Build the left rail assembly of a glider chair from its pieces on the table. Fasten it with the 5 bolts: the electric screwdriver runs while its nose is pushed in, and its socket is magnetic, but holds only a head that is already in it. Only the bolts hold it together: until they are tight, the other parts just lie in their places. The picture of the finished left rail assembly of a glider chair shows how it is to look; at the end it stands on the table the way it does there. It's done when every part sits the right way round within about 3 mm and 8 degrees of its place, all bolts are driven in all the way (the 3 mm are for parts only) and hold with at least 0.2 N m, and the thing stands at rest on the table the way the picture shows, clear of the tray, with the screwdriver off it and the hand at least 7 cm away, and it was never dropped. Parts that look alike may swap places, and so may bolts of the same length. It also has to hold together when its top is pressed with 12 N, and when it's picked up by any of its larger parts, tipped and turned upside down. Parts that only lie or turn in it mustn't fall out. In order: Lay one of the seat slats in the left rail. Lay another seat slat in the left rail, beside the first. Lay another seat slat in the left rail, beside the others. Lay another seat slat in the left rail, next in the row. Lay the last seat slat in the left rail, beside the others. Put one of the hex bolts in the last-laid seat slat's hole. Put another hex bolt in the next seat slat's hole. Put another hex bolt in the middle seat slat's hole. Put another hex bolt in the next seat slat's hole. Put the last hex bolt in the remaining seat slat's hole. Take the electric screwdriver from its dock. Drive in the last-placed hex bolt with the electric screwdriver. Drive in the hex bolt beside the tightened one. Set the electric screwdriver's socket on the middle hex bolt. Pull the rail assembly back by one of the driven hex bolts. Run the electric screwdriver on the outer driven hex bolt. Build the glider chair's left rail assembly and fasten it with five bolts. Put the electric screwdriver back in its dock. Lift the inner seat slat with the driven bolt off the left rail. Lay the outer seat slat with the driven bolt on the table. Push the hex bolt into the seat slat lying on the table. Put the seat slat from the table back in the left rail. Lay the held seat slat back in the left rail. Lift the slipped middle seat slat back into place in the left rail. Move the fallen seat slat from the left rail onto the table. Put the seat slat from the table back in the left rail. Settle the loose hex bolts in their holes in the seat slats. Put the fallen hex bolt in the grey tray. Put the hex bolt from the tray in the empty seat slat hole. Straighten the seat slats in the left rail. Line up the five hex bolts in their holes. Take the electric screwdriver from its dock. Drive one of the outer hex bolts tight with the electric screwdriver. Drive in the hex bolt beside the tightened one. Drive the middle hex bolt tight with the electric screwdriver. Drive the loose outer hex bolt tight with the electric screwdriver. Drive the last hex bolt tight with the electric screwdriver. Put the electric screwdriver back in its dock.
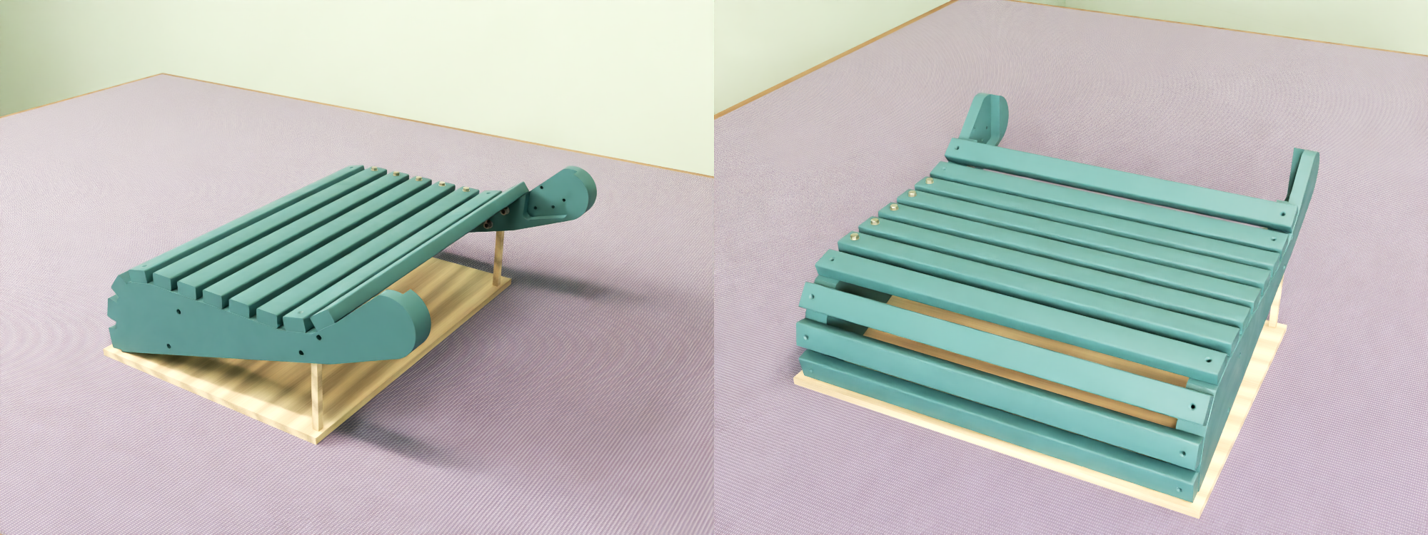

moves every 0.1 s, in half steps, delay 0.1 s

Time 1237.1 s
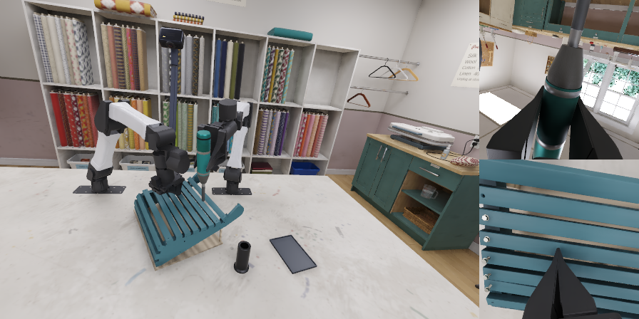C522 R449612434511598513581499441000 L473562391463519409593497462037

hold
hold
hold
hold
hold
